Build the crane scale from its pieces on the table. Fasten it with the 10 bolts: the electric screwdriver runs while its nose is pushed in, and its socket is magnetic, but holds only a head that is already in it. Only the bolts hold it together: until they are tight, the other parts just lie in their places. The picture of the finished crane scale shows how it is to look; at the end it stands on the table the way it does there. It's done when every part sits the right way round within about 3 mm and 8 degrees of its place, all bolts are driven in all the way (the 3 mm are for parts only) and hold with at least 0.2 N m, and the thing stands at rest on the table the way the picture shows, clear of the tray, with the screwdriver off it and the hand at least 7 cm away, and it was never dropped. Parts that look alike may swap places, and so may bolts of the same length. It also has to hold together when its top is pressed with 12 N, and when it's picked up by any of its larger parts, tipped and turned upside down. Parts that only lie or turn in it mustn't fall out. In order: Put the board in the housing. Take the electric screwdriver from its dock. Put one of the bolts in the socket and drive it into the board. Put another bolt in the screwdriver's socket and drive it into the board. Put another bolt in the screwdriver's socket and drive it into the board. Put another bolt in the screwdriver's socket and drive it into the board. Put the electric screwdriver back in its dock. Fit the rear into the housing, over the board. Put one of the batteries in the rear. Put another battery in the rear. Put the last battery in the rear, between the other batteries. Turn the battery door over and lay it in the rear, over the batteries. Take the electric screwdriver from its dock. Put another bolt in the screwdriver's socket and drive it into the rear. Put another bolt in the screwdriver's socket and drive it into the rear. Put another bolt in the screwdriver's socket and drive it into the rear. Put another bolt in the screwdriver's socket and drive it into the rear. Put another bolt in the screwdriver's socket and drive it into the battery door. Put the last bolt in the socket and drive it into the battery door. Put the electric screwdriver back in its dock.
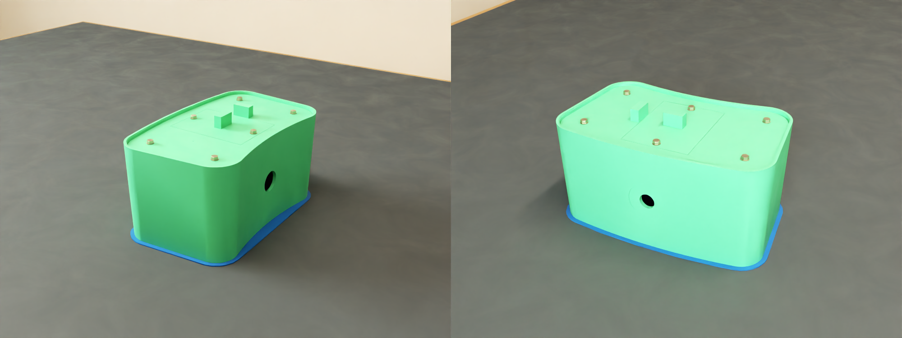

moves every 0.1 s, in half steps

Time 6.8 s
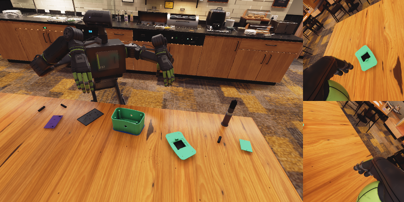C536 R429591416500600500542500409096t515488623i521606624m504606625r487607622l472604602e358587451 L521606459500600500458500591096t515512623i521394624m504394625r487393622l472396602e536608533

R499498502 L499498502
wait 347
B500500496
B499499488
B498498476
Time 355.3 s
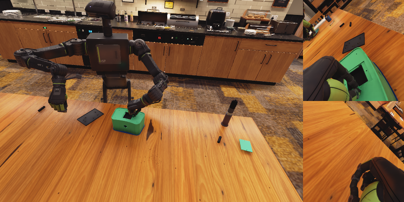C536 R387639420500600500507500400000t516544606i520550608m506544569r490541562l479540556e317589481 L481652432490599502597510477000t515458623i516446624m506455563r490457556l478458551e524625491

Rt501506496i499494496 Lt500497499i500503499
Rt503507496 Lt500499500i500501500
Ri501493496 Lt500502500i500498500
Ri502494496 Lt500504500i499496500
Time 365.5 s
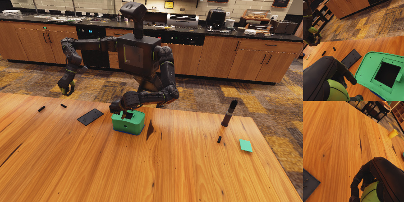C536 R379639459500600500452500413000t515543606i519551608m506544569r490541561l478540555e354589548 L464641417493599508568510428012t515472624i515435625m506456574r490460566l478461559e533619440

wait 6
Lt500502500i499498501
L518500501500484500500t500514500i499486501
L542502499500462500500t501519500i500481500
L564504498500444500500t500516500
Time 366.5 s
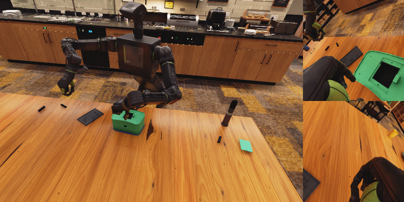C536 R379639458500600500452500413000t515543606i519551608m506544569r490541561l478540555e354589548 L468642417492599507578510438028t515483625i515423626m506456574r490460566l478461559e540621442

L575506498500434500500
L578508497498432499500t500503500
L575510498499432497500i500499500
L575510498501432498500
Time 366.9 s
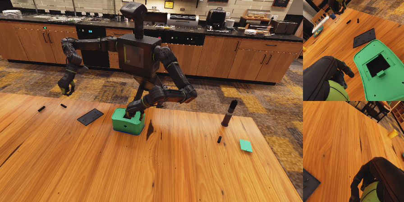C536 R379639459500600500452500413000t515543606i519551608m506544569r490541561l478540555e354589548 L483643416491600502597509478041t515491625i515415625m506456574r490460566l478461559e566624452

L575508498500432500500
L574508497500430500500
L572510496503430499500
L568510499503434499500
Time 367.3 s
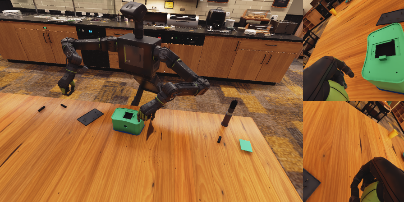C536 R379639458500600500452500412000t515543606i519551608m506544569r490541561l478540555e354589548 L499646415492600498595509530041t515492625i515415625m506456574r490460566l478461559e587616466

L567508500500438500500
L566504499500440500500e555374537
L557504499503446499500e530336516
Re500500500 L548506501503450499500e506354506
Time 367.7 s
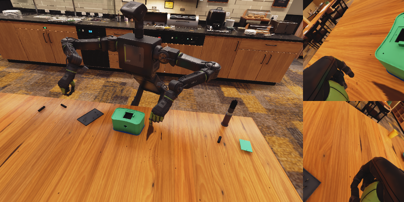C536 R380638459500600500452500413000t515543606i519551608m506544569r490541561l478540555e354588548 L515648414494600495567508573041t515492625i515415625m506456574r490460566l478461559e599589474

L557506499502444501500
L571508498502434501500
L576500496500430500500
L574506500502430501500
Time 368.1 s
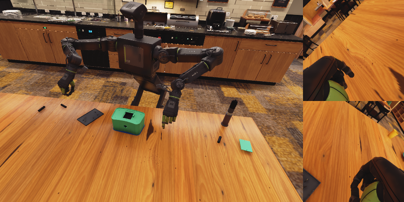C536 R379639458500600500452500413000t515543606i519551608m506544569r490541561l478540555e354589548 L527649413496600494534507594041t515492625i515415625m506456574r490460566l478461559e599573477

L574508500503430499500
L575508498503430499500
L574508497503430499500
L572510496503430499500
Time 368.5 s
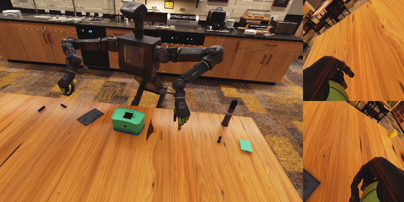C536 R379639458500600500452500413000t515543606i519551608m506544569r490541561l478540555e354589548 L544651412498600494482506598041t515492625i515415625m506456574r490460566l478461559e599572478

L572512496503428499500
L573512499504428498500
L574512497504430498500
L575512498503430499500
